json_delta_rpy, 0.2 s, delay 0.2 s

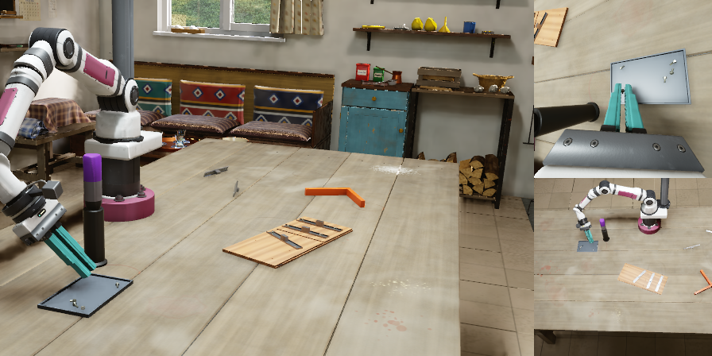R 165 -416 795, 55 30 -78, -10 -90 -42, 6. Camera 752 -1339 1242, -26 93 -25, 96 28 4

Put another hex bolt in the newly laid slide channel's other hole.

{"arm": {"position": {"x": -1.4, "y": -0.4, "z": -1.0}, "rotation": {"roll": -7.4, "pitch": -10.9, "yaw": 2.9}, "grip": 0.00}}
